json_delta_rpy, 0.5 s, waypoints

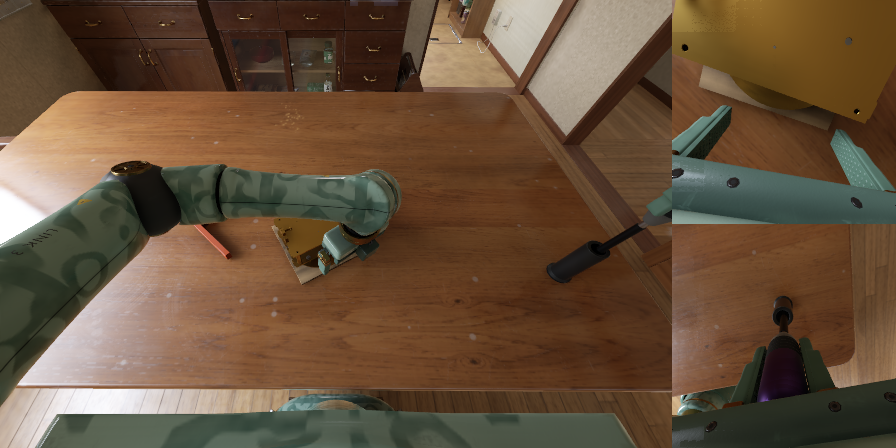R 403 -495 240, 0 0 -100, -1 -100 0, 34. L 429 -25 52, 14 10 -99, 60 -80 0, 110. Base. Head 0 55. Camera 166 0 535, 57 0 -82, 0 -100 0

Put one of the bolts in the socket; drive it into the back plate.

{"right": {"position": {"x": -0.7, "y": 0.6, "z": 23.3}, "rotation": {"roll": 0.0, "pitch": 0.1, "yaw": 0.0}, "grip": 0.00}, "left": {"position": {"x": -0.1, "y": 0.1, "z": 0.0}}}
